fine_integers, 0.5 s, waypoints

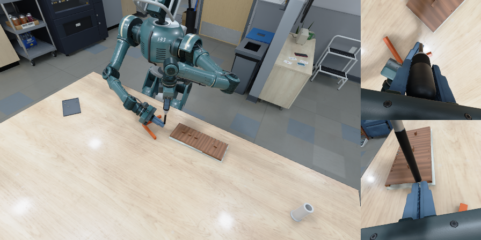R 392 253 825, -16 90 -40, 98 18 0, 2. L 386 270 980, 3 -4 -100, 85 52 1, 33. Base. Camera 1007 639 1612, -64 -29 -71, -49 87 9
39188,25278,82474,-13459,-16111,-8791,160,38578,26989,97975,15182,27003,-283,3258,0,0,0

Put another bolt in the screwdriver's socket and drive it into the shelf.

39171,25298,82551,-13464,-16271,-8797,21,38598,27008,97976,18423,24905,-242,19,3,-10,0
